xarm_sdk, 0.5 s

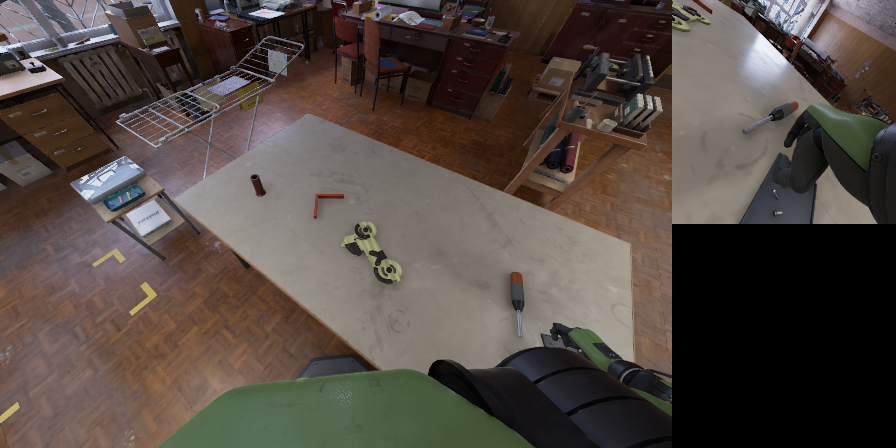R 169 -648 807, 15 0 -99, 98 -11 15, 6, tips 18 32 106, 18 62 107, 6 43 69, -10 40 62. Base. Head -5 54. Camera 123 -7 1537, 59 -5 -81, -9 -100 0
arm.set_servo_cartesian([169.4, -648.1, 806.8, 171.6, -0.8, 84.0])
arm.set_gripper_position(52)
arm.move_thumb(17.6, 31.7, 106.0)
arm.move_index(17.9, 62.1, 107.3)
arm.move_middle(6.1, 43.1, 69.2)
arm.move_ring(-9.6, 40.2, 61.5)
base.move(0.0, 0.0, 0.0)
head.move(-4.9, 53.9)

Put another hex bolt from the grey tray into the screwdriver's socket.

arm.set_servo_cartesian([124.0, -668.2, 799.3, 178.7, -6.7, 64.8])
arm.set_gripper_position(80)
arm.move_thumb(17.4, 29.8, 106.5)
arm.move_index(17.1, 63.6, 108.1)
arm.move_middle(6.0, 43.9, 74.2)
arm.move_ring(-9.8, 40.2, 66.4)
